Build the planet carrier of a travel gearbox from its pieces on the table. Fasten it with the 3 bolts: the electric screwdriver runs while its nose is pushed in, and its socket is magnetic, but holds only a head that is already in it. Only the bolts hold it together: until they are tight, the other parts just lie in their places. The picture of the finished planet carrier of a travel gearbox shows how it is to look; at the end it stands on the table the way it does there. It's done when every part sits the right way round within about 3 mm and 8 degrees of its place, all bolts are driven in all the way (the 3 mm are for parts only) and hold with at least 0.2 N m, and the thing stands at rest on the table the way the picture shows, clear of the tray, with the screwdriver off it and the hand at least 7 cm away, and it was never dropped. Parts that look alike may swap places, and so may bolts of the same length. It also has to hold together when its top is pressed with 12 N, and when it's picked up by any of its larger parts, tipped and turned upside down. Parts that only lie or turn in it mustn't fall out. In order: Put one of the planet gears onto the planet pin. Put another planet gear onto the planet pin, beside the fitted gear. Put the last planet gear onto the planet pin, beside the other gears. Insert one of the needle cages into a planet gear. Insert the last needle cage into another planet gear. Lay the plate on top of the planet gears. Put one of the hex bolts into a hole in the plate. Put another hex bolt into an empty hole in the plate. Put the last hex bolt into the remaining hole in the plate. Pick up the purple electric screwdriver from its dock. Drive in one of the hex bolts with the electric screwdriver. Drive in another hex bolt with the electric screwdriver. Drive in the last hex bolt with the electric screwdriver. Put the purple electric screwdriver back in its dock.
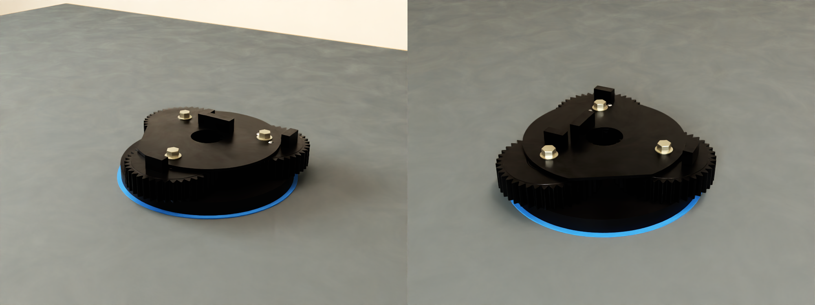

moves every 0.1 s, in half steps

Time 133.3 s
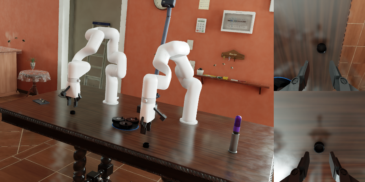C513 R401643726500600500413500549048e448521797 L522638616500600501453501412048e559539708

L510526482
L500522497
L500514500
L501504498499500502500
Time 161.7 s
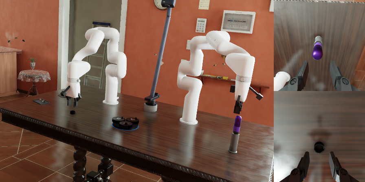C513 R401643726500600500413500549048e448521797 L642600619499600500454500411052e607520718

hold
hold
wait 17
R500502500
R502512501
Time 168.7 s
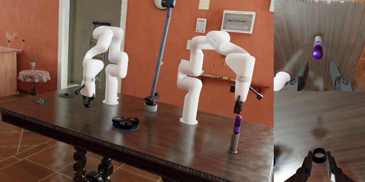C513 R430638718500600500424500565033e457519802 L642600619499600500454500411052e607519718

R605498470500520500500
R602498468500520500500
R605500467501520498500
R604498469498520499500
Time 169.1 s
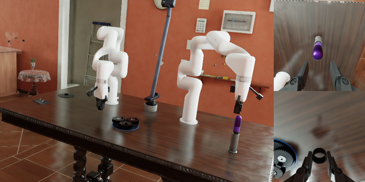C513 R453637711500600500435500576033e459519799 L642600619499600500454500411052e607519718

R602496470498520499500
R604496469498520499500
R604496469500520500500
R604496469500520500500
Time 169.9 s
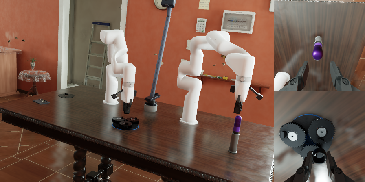C513 R494636699500600500459500591033e461524784 L642600619499600500454500411052e607519718

R553518486498510499500
R530522491498506499500
R515522497
R503518500
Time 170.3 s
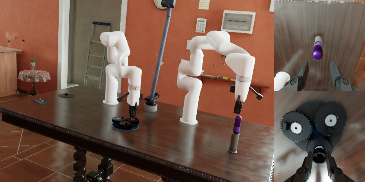C513 R504641696501600500465500594033e463527778 L642600619499600500454500411052e607519718

R500508500500500500500
R500502500
hold
hold
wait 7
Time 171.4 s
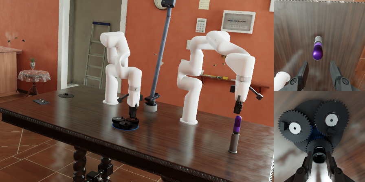C513 R504642696501600500465500594033e463527777 L642600619499600500454500411052e607519718

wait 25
R500502500
R500504500502500501500
R502508501
R504508501502512501500
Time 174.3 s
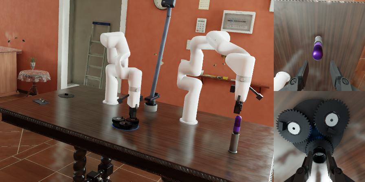C513 R504643696500600501466499594033e463527777 L642600619499600500454500411052e607519718

R504508501500526500500
R503506503499532502500
R502506504499526502500
R502506501500492500500
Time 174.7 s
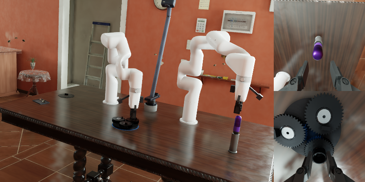C513 R505644697499600500483499599033e464528776 L642600619499600500454500411052e607519718

R501506498500456500500
R503506500500438500500
R504506501500442500500
R500506503501488498500
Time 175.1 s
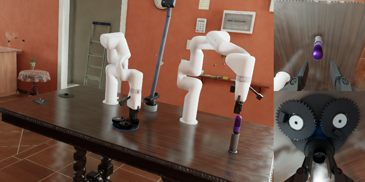C513 R505645696499600500448499585034e463528775 L642600619499600500454500411052e607519718

R500504503500536500500
R499506504500562500500
R499504504500558500500
R497504503503514500500
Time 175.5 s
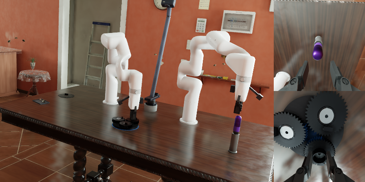C513 R505646696500600500480500598033e464528775 L642600619499600500454500411052e607519718

R499504502502468501500
R499506502502466501500
R500506503
hold
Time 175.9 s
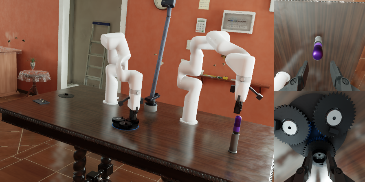C513 R505647696499600500464500593033e464529774 L642600619499600500454500411052e607519718

hold
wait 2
Re513498506
hold
R500502503500496500500
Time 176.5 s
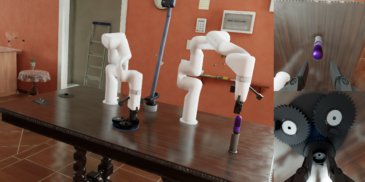C513 R505647696500600500464500593033e465529775 L642600619499600500454500411052e607519718

R500502500500490500500
R498502499502488501500
R498502499503500500500
R500502500500510500500
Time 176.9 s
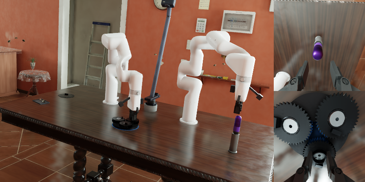C513 R505647696499600501459499591033e465529774 L642600619499600500454500411052e607519718

R500502500500510500500
R498500499500504500515
R498500499500500500504
hold
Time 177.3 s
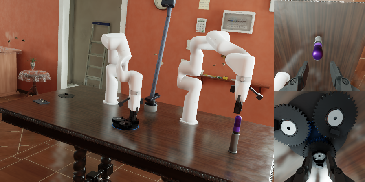C513 R505648696500600501464499593033e465529774 L642600619499600500454500411052e607519718

hold
hold
hold
hold
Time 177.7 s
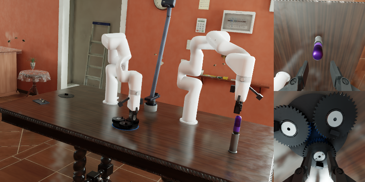C513 R505648696500600501464499593038e465529774 L642600619499600500454500411052e607519718

hold
hold
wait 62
R500494500
R500482500
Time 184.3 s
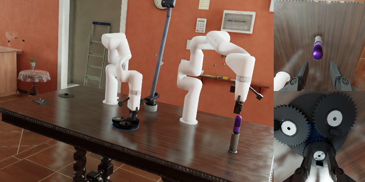C513 R505647696499600501464499593038e465529775 L642600619499600500454500411052e607519718

R496468502
R488458505
R470458514500502500486
R447466526
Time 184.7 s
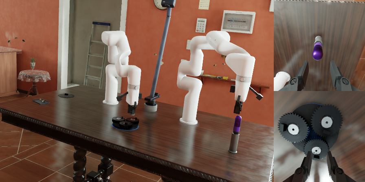C513 R500638698500600500464500593034e464525781 L642600619499600500454500411052e607519718

R427478535501502498500
R412490541501502498500
R405498543500504500500
R404502548502504501500
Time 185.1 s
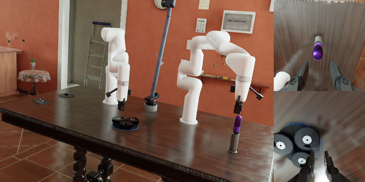C513 R482637708500600500466500594024e462521794 L642600619499600500454500411052e607520718

R406500544
R405498546500502500500
R405498549500504500500
R405494549
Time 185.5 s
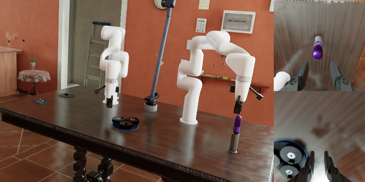C513 R462636718500600500468500595024e462518805 L642600619499600500454500411052e607520718

R405496552502504501500
R408500551
R410500553500502500500
R411500554500504500500
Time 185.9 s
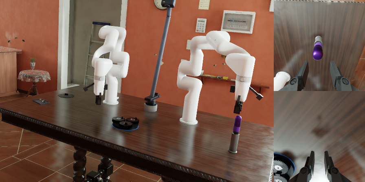C513 R442636729500600500470500595024e463518815 L642600619499600500454500411052e607519718

R412500557
R412502562502502501500
R412500565500504500500
R417498566
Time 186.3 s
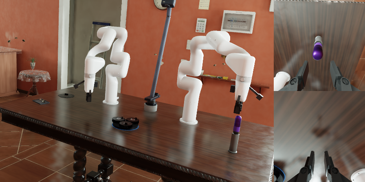C513 R424636743500600499472501596024e464519822 L642600619499600500454500411052e607519718

R421498570502504501500
R426500574
R429502579502504501500
R431500583
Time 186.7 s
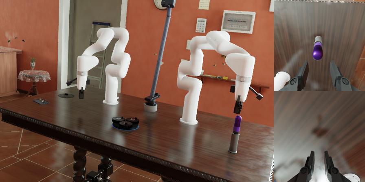C513 R408636759500600500475500597024e467520827 L642600619499600500454500411052e607519718

R436498584500502500500
R439498587500502500500
R439498587502504501500
R445500589502504501500
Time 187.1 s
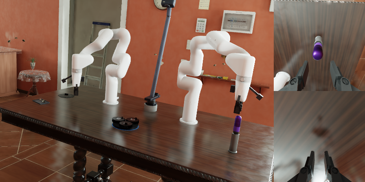C513 R397636776500600499476501597024e470521830 L642600619499600500454500411052e607519718

R446500590502504501500
R449500596
R450500599502502501500
R453500598502504501500
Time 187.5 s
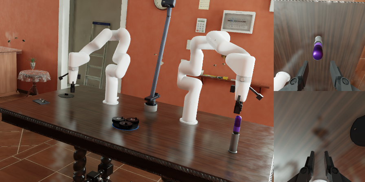C513 R385636799500600499478501598024e471521830 L642600619499600500454500411052e607519718

R453498598
R454496594500502500500
R452496595500504500500
R455496592
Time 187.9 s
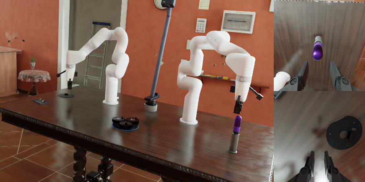C513 R375635819500600499481501598024e467520827 L642600619499600500454500411052e607519718

R452500595503502500500
R453502591502502501500
R458510582502504501500
R466518566
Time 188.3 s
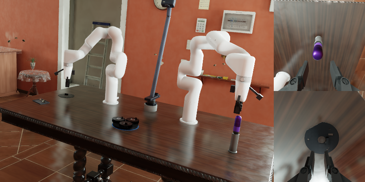C513 R366636838500600500483500598024e456519822 L642600619499600500454500411052e607519718

R476526545
R488528524
R495526509500500500500
R498516499
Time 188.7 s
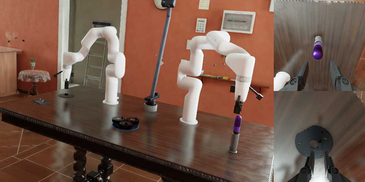C513 R364641842500600500483500599024e445520815 L642600619499600500454500411052e607519718

R500508497
R501504498
R500502500
hold
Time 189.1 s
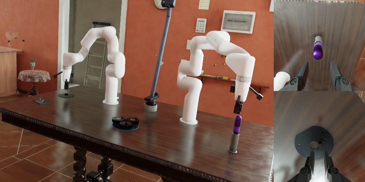C513 R364643842500600500483500599024e444520814 L642600619499600500454500411052e607519718

hold
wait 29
R500506500
R500516500500502500500
R503532500500504500500
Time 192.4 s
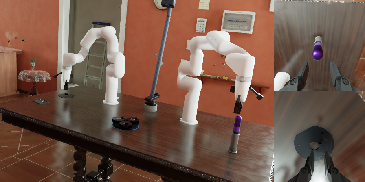C513 R364644842500600500483500599024e443520813 L642600619499600500454500411052e607519718

R503546503500504500500
R503548503500504500500
R500540503
R499526502e474512481
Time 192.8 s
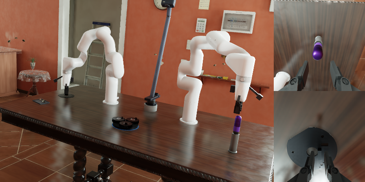C513 R364653843500600500486500599024e434523808 L642600619499600500454500411052e607519718

R500514500
R500506500
hold
hold
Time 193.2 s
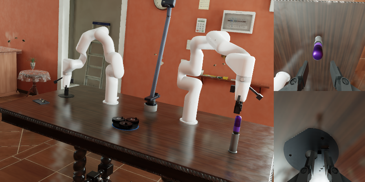C513 R364655843500600500486500599024e431524806 L642600619499600500454500411052e607519718

R499500502
R499500502500500500476
R500500500
hold
hold
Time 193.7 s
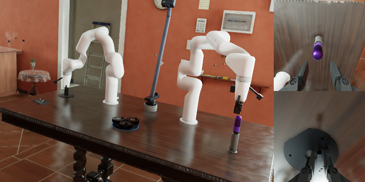C513 R364655843500600500486500599021e431524806 L642600619499600500454500411052e607519718

hold
hold
hold
hold
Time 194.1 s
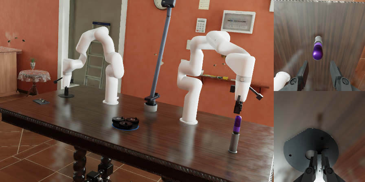C513 R364655843500600500486500599008e431524806 L642600619499600500454500411052e607519718

hold
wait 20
R500492500
R500480500
R498460499
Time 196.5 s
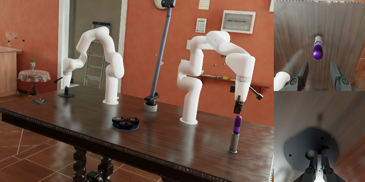C513 R364654843500600500486500599008e433523807 L642600619499600500454500411052e607519718

R502440494
R514430483
R531428466
R548436449
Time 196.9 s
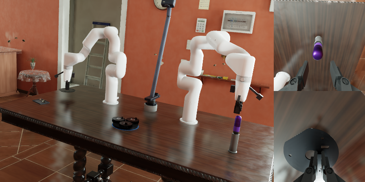C513 R366642840499600500486500599008e452519820 L642600619499600500454500411052e607519718

R561446436
R570458425498502499500
R571464421
R571468421
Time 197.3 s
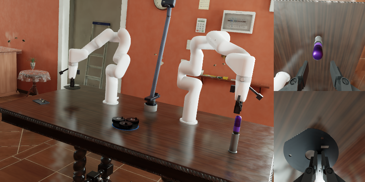C513 R381631824499600500487500599008e476523835 L642600619499600500454500411052e607519718

R572468419501502498500
R573470421
R572470419
R569472420
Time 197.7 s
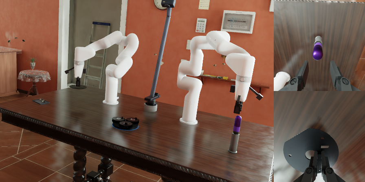C513 R396625807499600501488499599008e493532841 L642600619499600500454500411052e607519718

R570474418498502499500
R571478421
R572480419
R572484419
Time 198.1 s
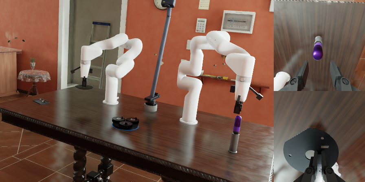C513 R411620789498600501489499599008e499540848 L642600619499600500454500411052e607519718

R572488419497502497500
R574490416
R573490415
R572492416500500497500
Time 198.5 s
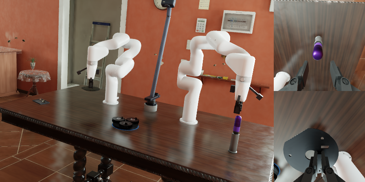C513 R424619774499600500490500600008e494540853 L642600619499600500454500411052e607519718

R572496416500502497500
R576500415498502499500
R578504414
R580506413
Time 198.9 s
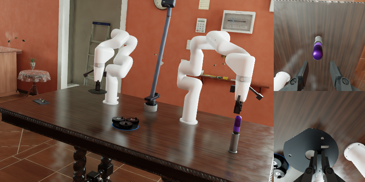C513 R439619757499600501492499600008e485532848 L642600619499600500454500411052e607519718

R577508416
R578512414498502499500
R576516415
R576520415
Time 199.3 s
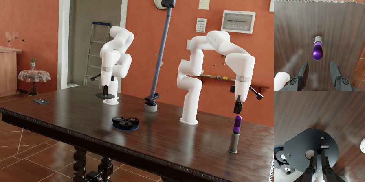C513 R456622737499600501493499600008e478523834 L642600619499600500454500411052e607519718

R573522415
R573522418497502497500
R576524417
R579526417
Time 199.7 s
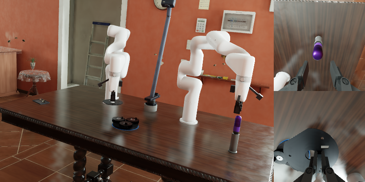C513 R471627720500600501494499600008e470519814 L642600619499600500454500411052e607519718

R576522420497500500500
R575518419497502500500
R571516421
R561524429
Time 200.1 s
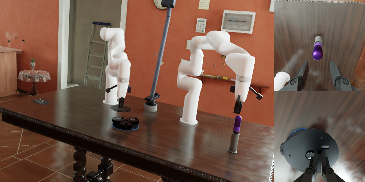C513 R486632703499600501495499600008e459521792 L642600619499600500454500411052e607519718

R550532443
R533538463
R519534480
R509526492
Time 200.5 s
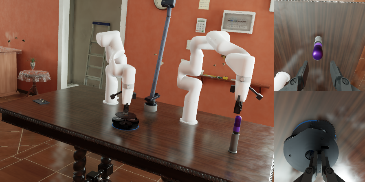C513 R493638694499600501495499600008e455527778 L642600619499600500454500411052e607519718

R504514498 L500500500
R502506501
hold
R500498500
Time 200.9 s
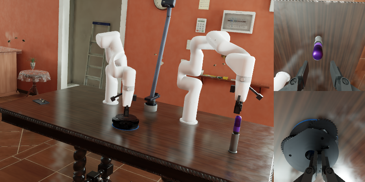C513 R494641694499600500495500600008e455528777 L642600619499600500454500411052e607519718

hold
hold
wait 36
R500500500
R500504503498502499500
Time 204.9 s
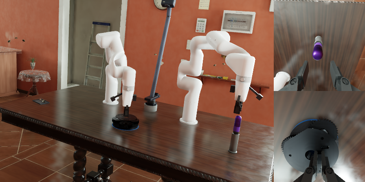C513 R494641694499600500495500600008e455528777 L642600619499600500454500411052e607519718

R498504506495502491500
R495500506490500481500
R490496502485502474500
R493498502486502473500 L500500500
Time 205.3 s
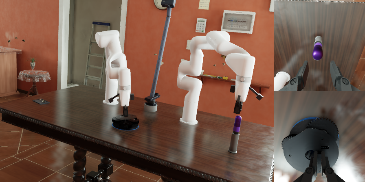C513 R493642695511599494496507600008e453526781 L642600619499600500454500411052e607519718

R493498502488502477500
R494500501
R500502500498500496500
R503500500
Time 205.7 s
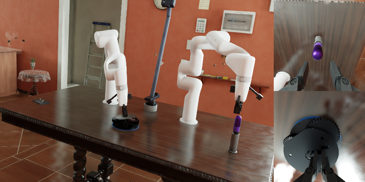C513 R492642695521597488498512599008e451525783 L642600619499600500454500411052e607519718

R504500501
hold
R504502501501500506500
R507504501500500516500
